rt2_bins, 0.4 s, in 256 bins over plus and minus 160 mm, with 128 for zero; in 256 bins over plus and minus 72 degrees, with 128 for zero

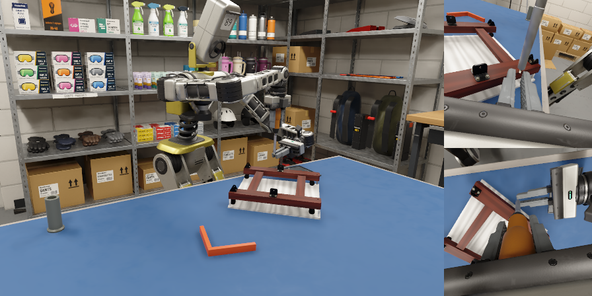R 388 65 236, -1 0 -100, 26 97 0, 35. L 390 77 100, -26 -94 -21, -97 26 0, 10. Base. Camera 1036 -1170 507, -58 77 -26, 80 60 1

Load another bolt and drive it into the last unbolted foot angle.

0 128 128 139 128 128 128 254 128 128 128 128 128 128 232 128 128 128
